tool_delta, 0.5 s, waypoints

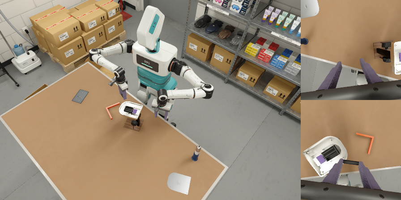R -213 1341 1090, 0 100 1, -52 -1 85, 53. L 78 1360 900, 0 100 0, -95 0 32, 62. Base. Camera 1615, 0 79 61, 100 0 0

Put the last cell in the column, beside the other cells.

R494432519500500431490 L500500500500500500500 B500500500
